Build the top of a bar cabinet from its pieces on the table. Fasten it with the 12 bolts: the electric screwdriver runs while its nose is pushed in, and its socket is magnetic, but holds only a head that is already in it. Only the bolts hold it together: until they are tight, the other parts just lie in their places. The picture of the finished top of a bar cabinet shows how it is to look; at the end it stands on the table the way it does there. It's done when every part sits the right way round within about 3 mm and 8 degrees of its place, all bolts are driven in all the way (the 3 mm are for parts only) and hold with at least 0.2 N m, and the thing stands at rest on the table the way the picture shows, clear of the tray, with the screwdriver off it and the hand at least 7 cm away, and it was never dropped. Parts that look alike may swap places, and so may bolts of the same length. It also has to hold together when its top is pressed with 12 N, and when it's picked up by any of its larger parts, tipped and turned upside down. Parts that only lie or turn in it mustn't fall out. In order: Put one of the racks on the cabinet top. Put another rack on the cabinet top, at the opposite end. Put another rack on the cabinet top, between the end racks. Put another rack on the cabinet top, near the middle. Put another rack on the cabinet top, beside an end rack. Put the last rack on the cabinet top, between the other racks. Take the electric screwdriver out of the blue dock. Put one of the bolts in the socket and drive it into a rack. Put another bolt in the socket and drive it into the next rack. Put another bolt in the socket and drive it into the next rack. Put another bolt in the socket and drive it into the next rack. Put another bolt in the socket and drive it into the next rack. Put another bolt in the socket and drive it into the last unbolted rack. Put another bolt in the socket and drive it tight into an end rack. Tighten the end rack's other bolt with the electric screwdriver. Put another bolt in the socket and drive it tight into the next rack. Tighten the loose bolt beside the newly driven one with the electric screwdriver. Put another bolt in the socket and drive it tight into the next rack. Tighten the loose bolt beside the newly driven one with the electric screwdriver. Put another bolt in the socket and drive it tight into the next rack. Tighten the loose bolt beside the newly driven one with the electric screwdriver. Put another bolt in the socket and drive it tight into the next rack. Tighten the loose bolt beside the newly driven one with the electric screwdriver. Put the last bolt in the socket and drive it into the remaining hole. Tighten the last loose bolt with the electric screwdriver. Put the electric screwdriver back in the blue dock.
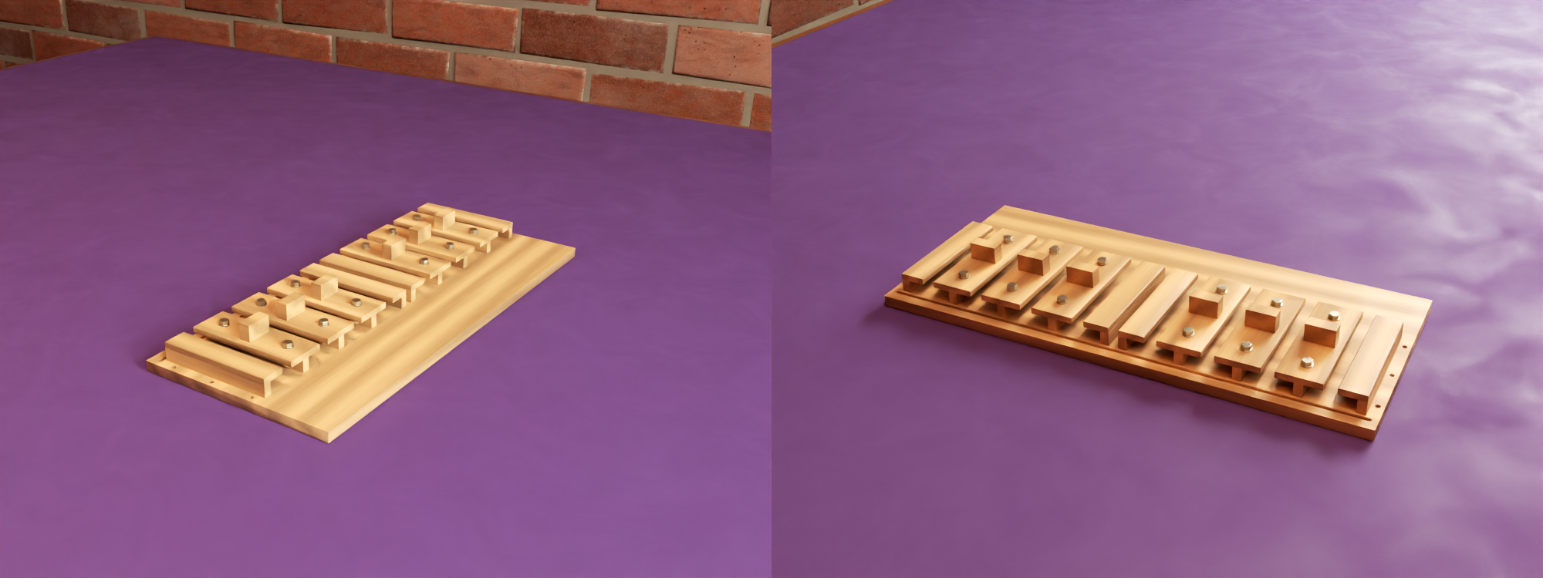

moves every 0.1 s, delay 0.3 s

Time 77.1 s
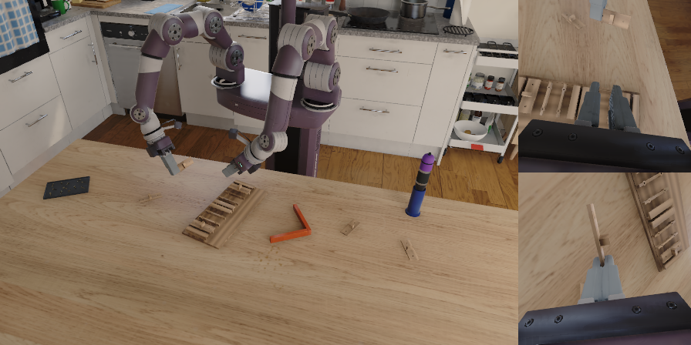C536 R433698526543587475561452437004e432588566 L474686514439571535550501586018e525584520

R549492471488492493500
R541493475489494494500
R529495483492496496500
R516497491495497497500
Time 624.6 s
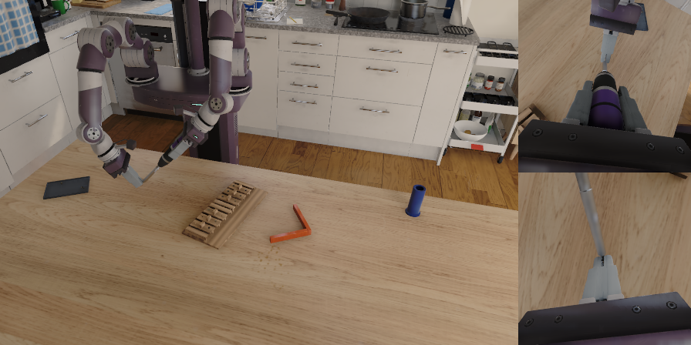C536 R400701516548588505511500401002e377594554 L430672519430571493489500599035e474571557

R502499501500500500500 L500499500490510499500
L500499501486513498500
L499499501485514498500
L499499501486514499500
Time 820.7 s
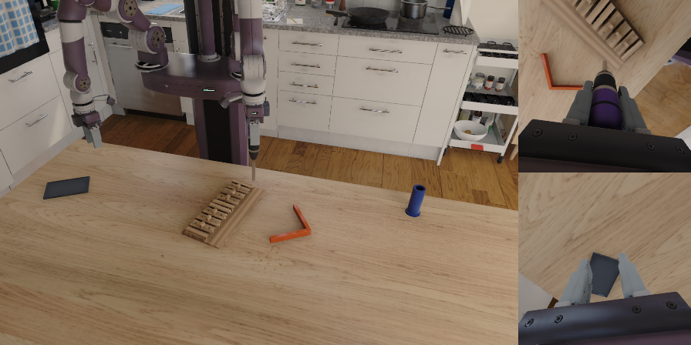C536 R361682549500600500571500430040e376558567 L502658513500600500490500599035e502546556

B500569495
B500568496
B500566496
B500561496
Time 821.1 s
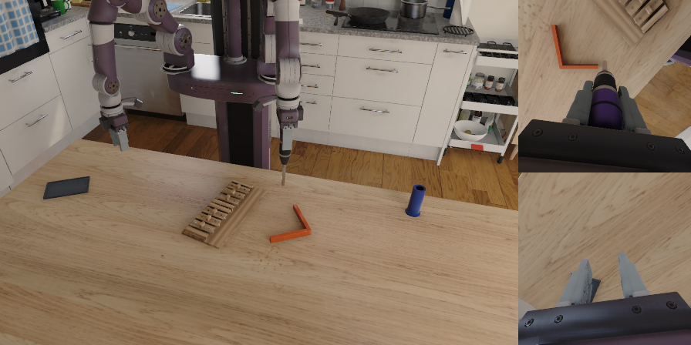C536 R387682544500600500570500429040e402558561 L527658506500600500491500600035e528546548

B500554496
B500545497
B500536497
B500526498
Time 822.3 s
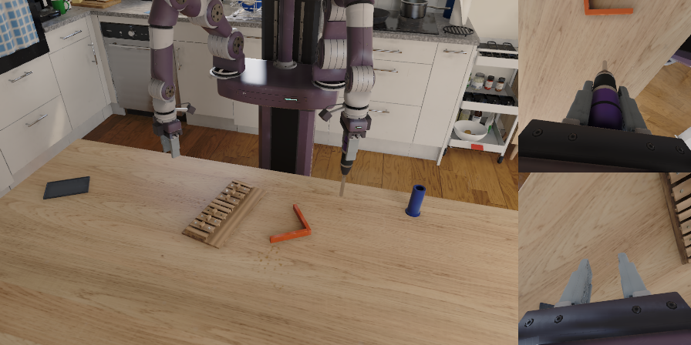C536 R425682535500600500569500427040e438558553 L565658494500600500493500600035e563546537

hold
hold
hold
hold
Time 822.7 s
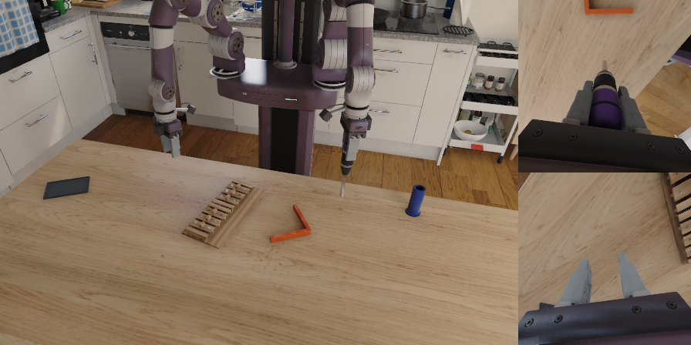C536 R426682535500600500569500427040e438558553 L565658494500600500493500600035e563546537

L501498501
L505497501
L510496501
L519495502
L528494502
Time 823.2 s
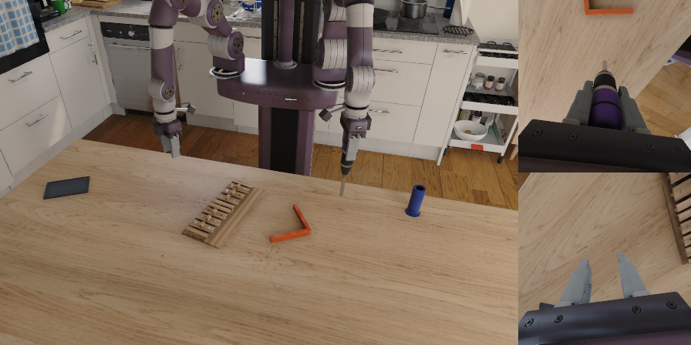C536 R426682535500600500569500427040e438558553 L565658494500600500493500600035e564546537

L539493503
L547492504
L551491505
L553491505
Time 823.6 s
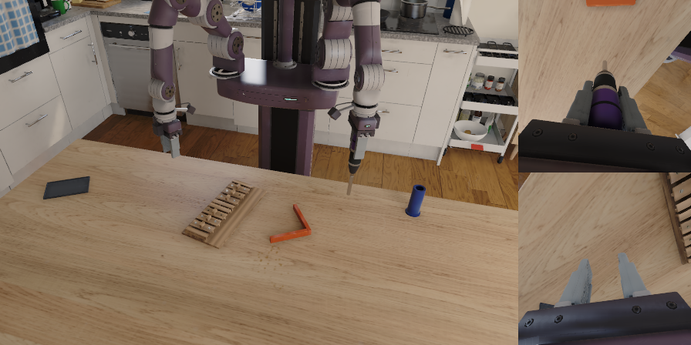C536 R426682535500600500569500427040e438558553 L575656494499600500493500600035e569545538

L554491504
L555490503
L554490504500500498500
L552490505
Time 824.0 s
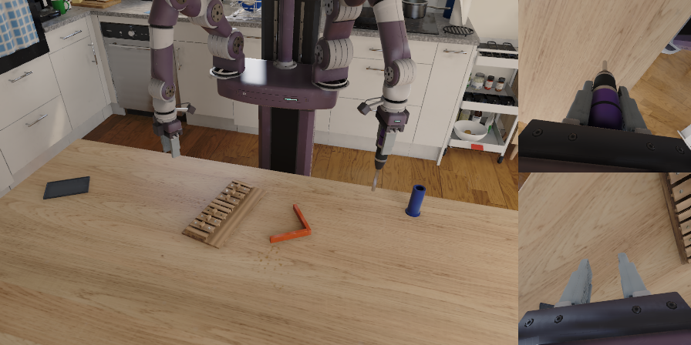C536 R426682535500600500569500427040e438558553 L596654496499600500493500600035e579546540

L545491506
L536492505
L526493504
L519494502
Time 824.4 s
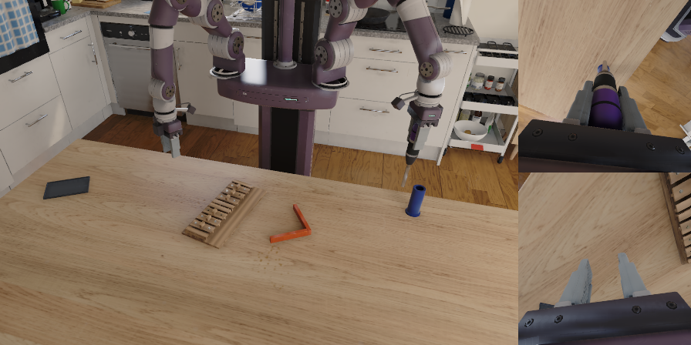C536 R426682535500600500569500427040e438558553 L618650497500600500493500600035e588548540

L510496501
L503497501
hold
hold
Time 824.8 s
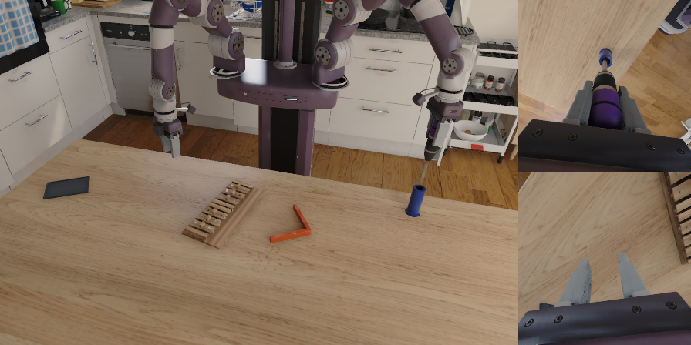C536 R426682535500600500569500427040e438558553 L629648498501600500493500600035e592549540

hold
hold
hold
hold
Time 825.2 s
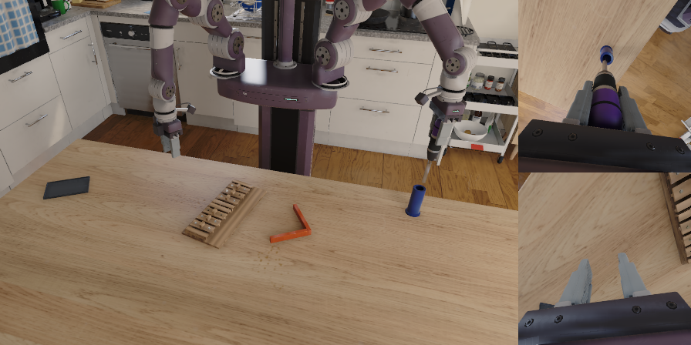C536 R426682535500600500569500427040e438558553 L629648498501600500493500600035e592549540

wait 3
L499499502
L499502503
L498505504
L498510504
L498513504
L498514503
L498513503
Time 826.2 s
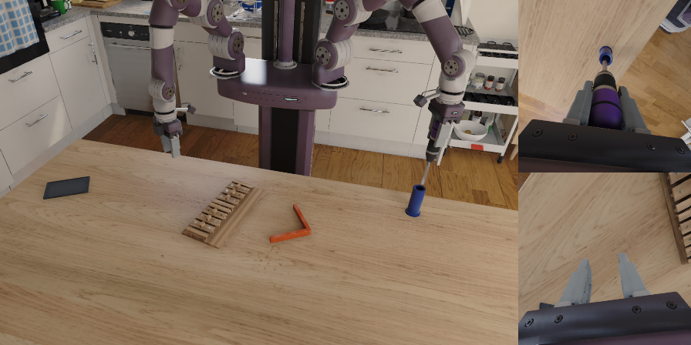C536 R426682535500600500569500427040e438558553 L628651499501600500493500600035e593550540

L499509502
L499505502
hold
hold
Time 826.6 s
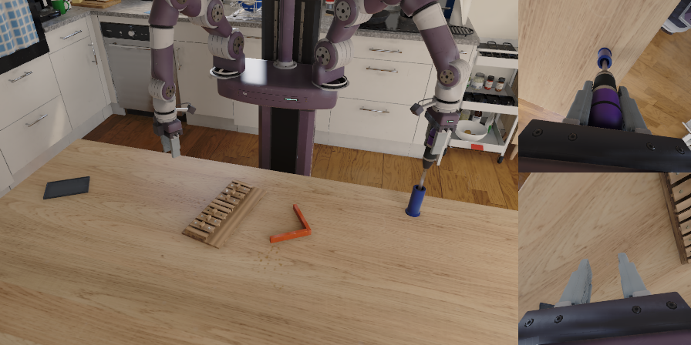C536 R426682535500600500569500427040e438558553 L628658500501600500493500600035e594553538

hold
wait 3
L499498501
L499501501
L499506501
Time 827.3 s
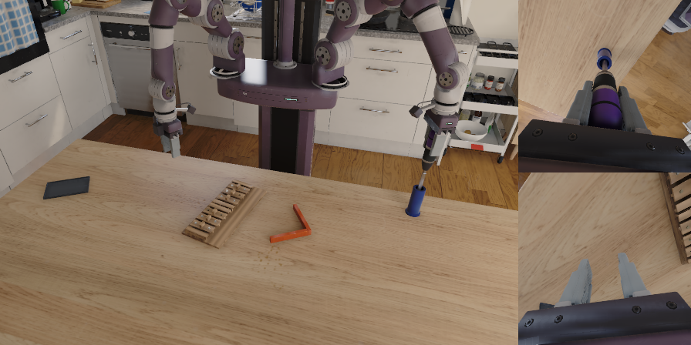C536 R426682535500600500569500427040e438558553 L628658500501600500493500600035e595553538

L500514501
L501521501
L500525501
L500523501
L499518501
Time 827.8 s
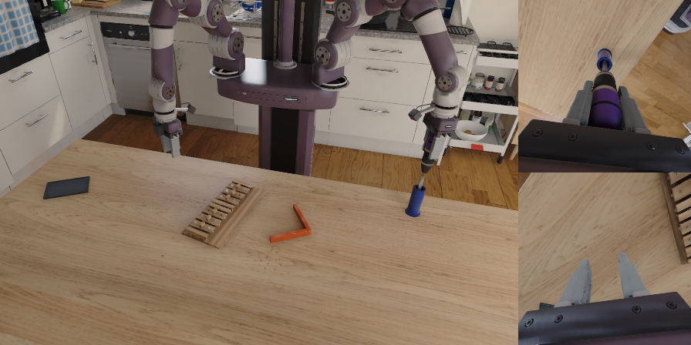C536 R426682535500600500569500427040e438558553 L628663500501600500493500600035e597556535

L499512501
L499505502
hold
hold
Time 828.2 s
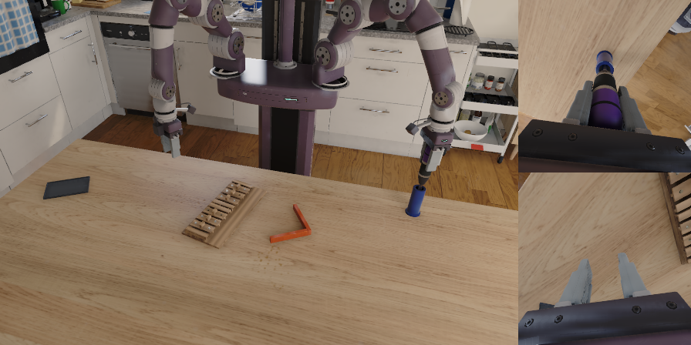C536 R426682535500600500569500427040e438558553 L628673499501600500493500600035e599562532

hold
hold
hold
L500499501
L499501500
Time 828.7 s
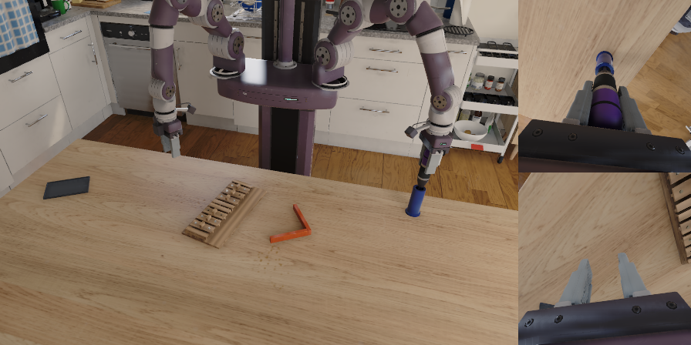C536 R426682535500600500569500427040e438558553 L628674499501600500493500600035e599562532

L499503501
L499503501
L499503502
L499503501
L500503501
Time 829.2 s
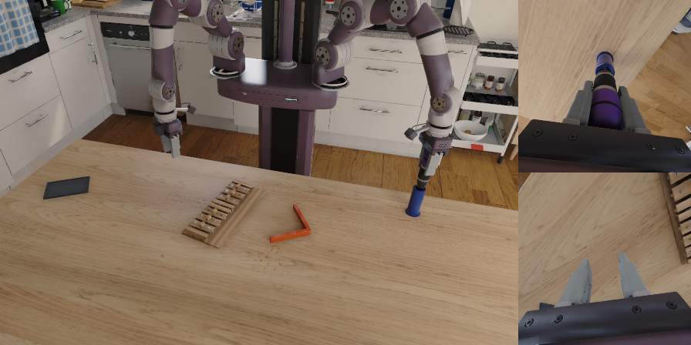C536 R426682535500600500569500427040e438558553 L628676499501600500493500600035e600563531

L500503501
L499503501
L500498501500500500500
L500496501
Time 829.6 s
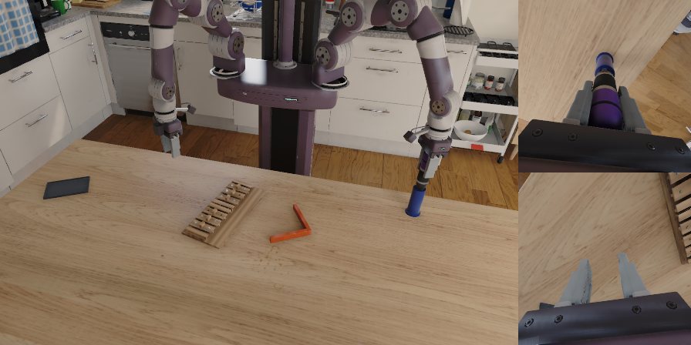C536 R426682535500600500569500427040e438558553 L628678499500600500493500600035e601565531

L500496501
hold
hold
hold
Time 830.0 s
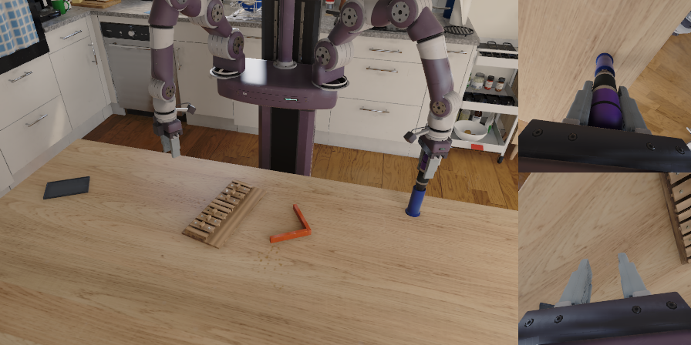C536 R426682535500600500569500427040e438558553 L628678499500600500493500600035e601565531

hold
L500498501500500499523
L500499502
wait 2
L499499501
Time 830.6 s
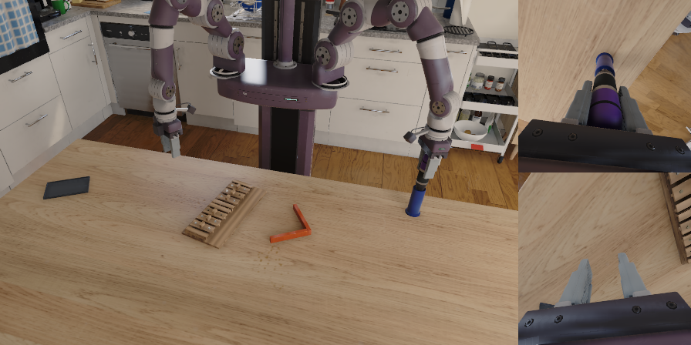C536 R426682535500600500569500427040e438558553 L628678499501600500493500600058e601565531

L499495501
L499490501
L499481501
L499473501
L500465500
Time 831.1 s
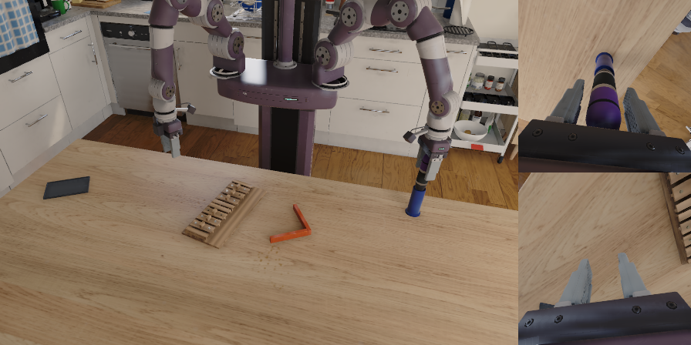C536 R426682535500600500569500427040e438558553 L628677499501600500493500600058e600563531

L500461500
L500461500
L500463501
L499470501
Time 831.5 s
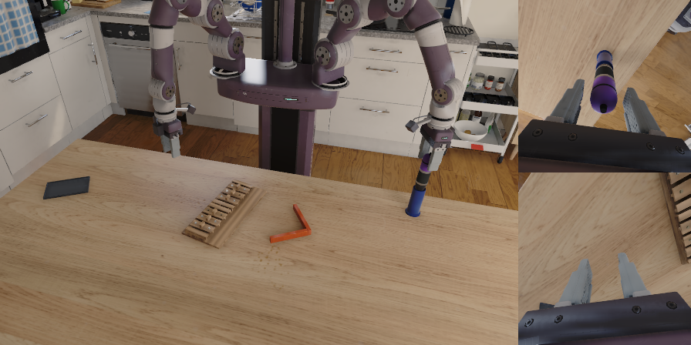C536 R426682535500600500569500427040e438558553 L628665499501600500493500600058e596556536

L499478501
L499487501
hold
hold
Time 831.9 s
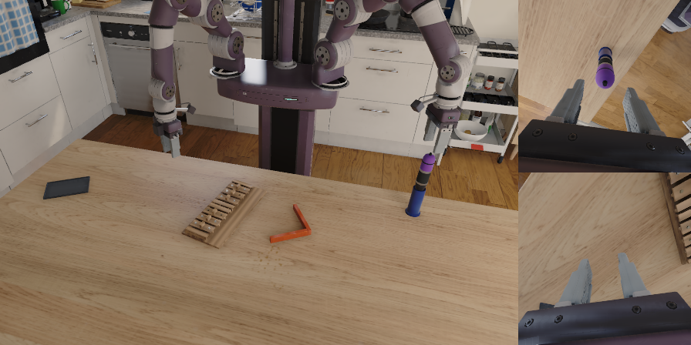C536 R426682535500600500569500427040e438558553 L628652499501600500493500600058e592549540

hold
hold
hold
hold
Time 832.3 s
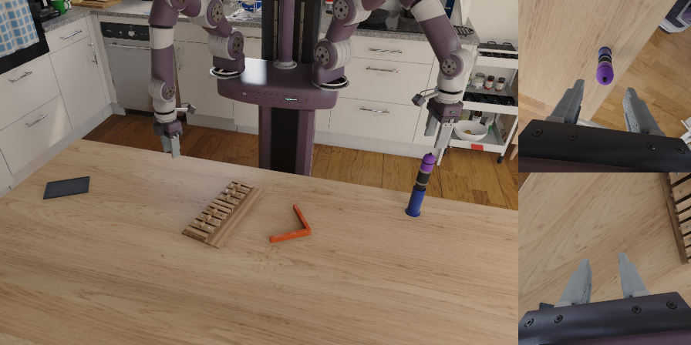C536 R426682535500600500569500427040e438558553 L628650499501600500493500600058e592549540

hold
hold
hold
hold
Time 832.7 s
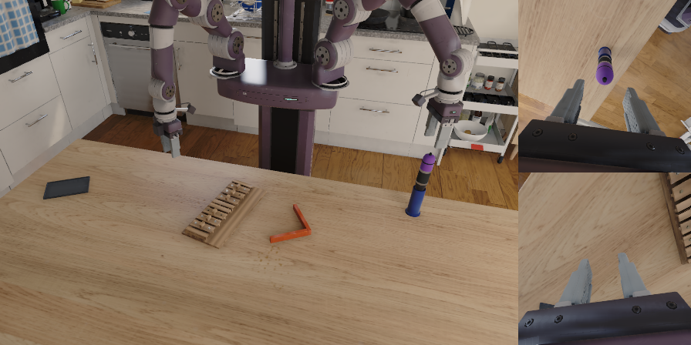C536 R426682535500600500569500427040e438558553 L628650499501600500493500600058e592549540

hold
hold
hold
hold
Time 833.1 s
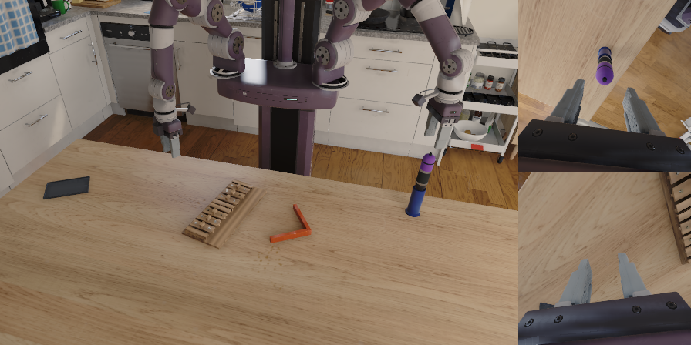C536 R426682535500600500569500427040e438558553 L628650499501600500493500600058e592549540

done
